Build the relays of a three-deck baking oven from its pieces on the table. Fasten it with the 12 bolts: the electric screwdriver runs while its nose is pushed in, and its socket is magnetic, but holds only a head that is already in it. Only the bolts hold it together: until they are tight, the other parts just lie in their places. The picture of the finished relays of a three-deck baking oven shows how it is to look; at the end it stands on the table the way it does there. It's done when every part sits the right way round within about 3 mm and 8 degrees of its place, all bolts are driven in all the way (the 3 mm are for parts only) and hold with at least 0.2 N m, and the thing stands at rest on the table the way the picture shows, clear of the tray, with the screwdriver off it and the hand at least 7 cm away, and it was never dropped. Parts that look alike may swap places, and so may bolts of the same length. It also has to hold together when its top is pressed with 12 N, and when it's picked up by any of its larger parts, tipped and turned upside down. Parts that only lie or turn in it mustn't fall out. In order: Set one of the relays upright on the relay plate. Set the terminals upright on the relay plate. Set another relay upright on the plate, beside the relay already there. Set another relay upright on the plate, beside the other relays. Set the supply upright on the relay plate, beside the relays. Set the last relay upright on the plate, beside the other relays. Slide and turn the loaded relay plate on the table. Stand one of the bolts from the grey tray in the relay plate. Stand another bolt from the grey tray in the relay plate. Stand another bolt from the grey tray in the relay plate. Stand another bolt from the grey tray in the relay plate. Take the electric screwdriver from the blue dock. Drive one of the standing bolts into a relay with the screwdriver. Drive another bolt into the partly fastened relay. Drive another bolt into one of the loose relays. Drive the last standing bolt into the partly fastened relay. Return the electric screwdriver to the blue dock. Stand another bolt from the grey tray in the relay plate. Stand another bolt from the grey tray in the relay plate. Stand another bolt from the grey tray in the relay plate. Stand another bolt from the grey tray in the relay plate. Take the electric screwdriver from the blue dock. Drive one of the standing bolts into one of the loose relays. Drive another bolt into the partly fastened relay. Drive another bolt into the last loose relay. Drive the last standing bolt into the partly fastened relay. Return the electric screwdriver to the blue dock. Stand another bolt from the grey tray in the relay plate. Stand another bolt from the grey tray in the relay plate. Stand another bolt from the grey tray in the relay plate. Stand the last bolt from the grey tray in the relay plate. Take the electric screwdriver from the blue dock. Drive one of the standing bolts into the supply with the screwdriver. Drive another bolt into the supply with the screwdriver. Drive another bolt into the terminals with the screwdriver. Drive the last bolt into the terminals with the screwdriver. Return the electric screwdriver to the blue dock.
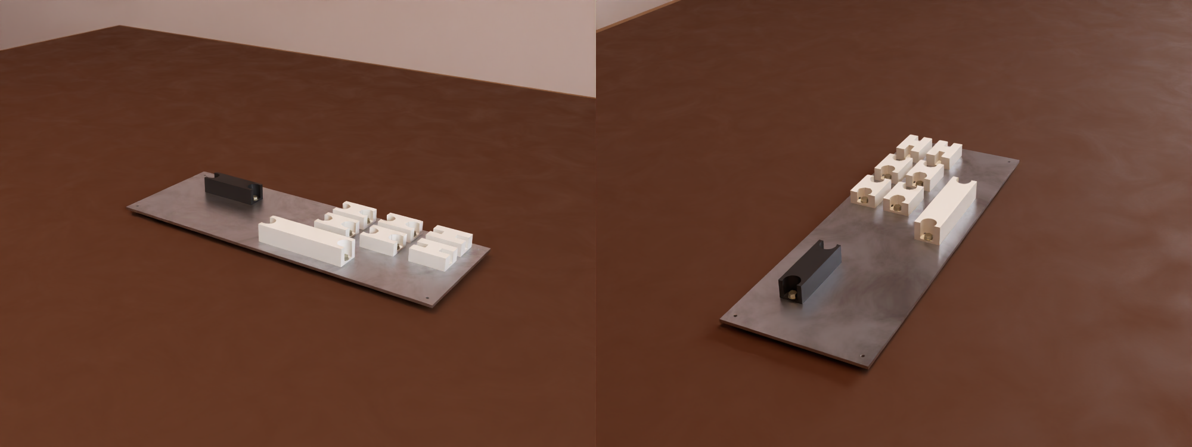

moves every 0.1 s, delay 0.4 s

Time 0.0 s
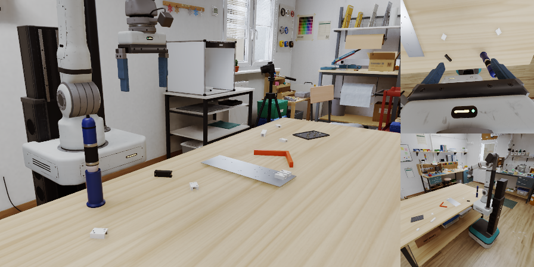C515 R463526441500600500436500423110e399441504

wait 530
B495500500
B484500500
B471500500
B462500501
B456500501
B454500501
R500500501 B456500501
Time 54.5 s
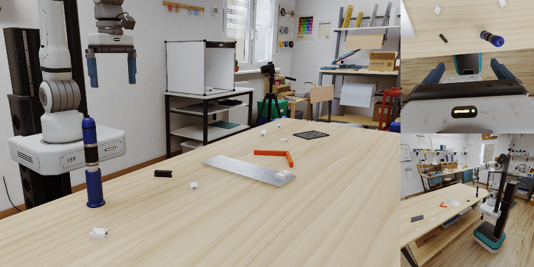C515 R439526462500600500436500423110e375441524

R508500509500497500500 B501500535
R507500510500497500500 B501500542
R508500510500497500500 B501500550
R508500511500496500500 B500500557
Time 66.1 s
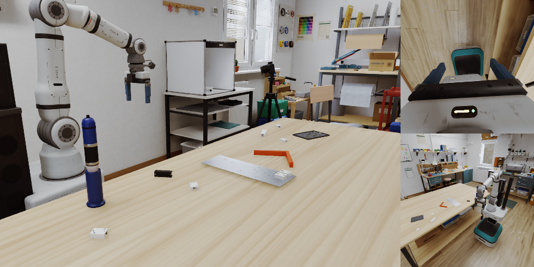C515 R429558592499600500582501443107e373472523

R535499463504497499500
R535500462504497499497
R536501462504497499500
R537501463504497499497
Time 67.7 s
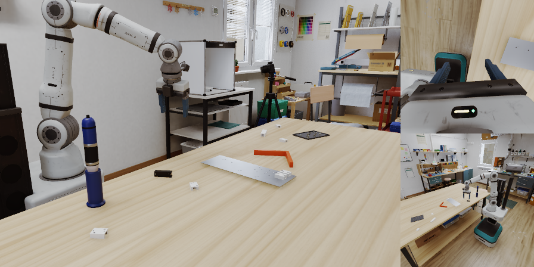C515 R473561531502596527591510459084e385473520

R502509452505497498500
R502510452505497498496
R502511452505496498500
R504511451505496498497
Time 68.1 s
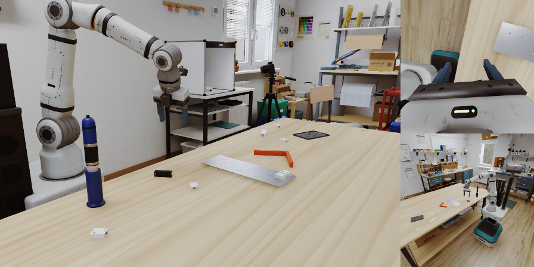C515 R474564510503594535593510465077e390474515

R506510452505497498500
R507509452505497498497
R506508451505497498500
R504508451505497498497
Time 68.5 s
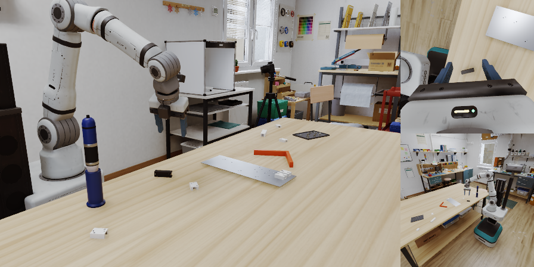C515 R475568489504591542595509470070e398477506

R500507452505497498500
R496508453505497497500
R489509455505497497500
R482511457505497498495
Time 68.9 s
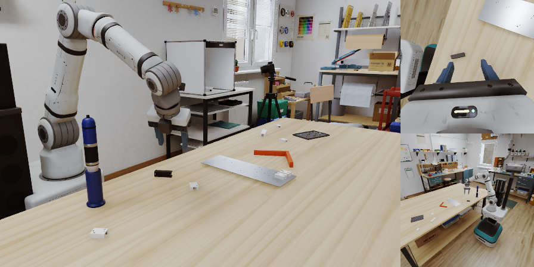C515 R477572469505587550597509476064e407483492

R477512459504498498500
R474513459504498498497
R472512458504498498500
R471513457504497498500
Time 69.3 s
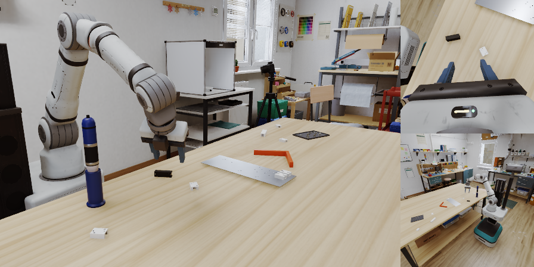C515 R475575449506582556598507481061e412492478

R470514459504497498500
R470514461504498498495
R470513461504498498500
R470513462504498498500
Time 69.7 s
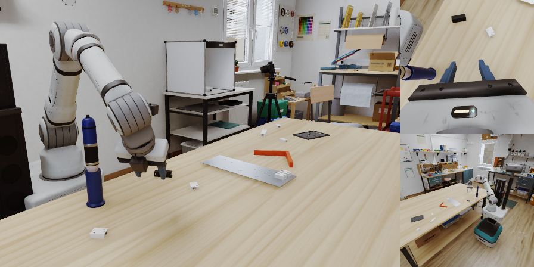C515 R464581431506578562599505484053e410499465

R474515466504498498500
R479515471503498498500
R485515478
R491514486501499500500
